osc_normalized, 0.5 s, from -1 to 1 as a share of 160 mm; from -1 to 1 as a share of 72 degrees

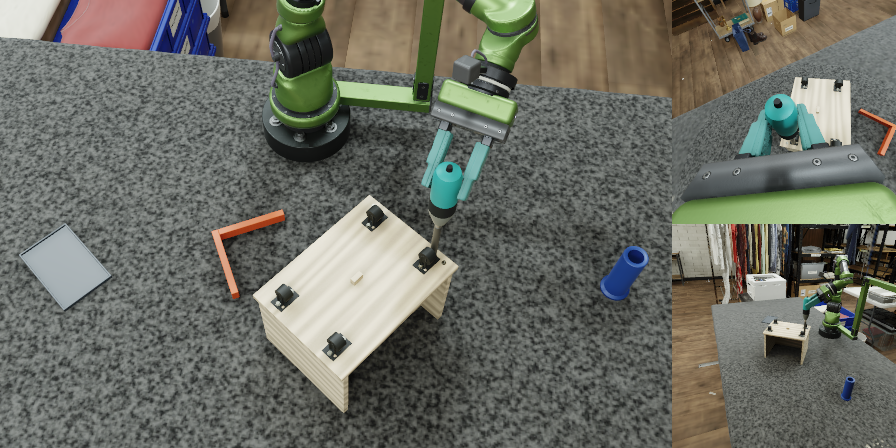R 355 252 354, 77 -25 -59, -32 -95 0, 37. Camera 894 192 1108, -52 -8 -85, -13 99 -1

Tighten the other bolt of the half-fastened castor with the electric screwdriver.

[-0.008, 0.004, 0.261, 0.000, 0.000, 0.000, 0.42]
